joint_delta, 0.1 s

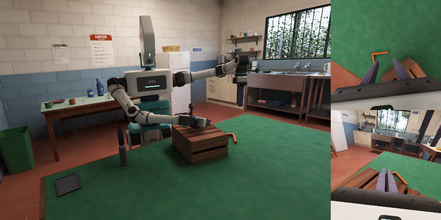R joints 60 -11 -69 48 -57 65 -84, 378 288 157, -47 84 -28, 87 49 0, 6. L joints 113 68 -97 83 97 -105 -104, 459 460 268, 0 0 -100, 86 -50 0, 53. Torso joints 333. Base. Camera 1371 -314 555, -92 30 -26, 32 95 -5

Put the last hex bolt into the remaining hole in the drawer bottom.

R499499500498500501498514
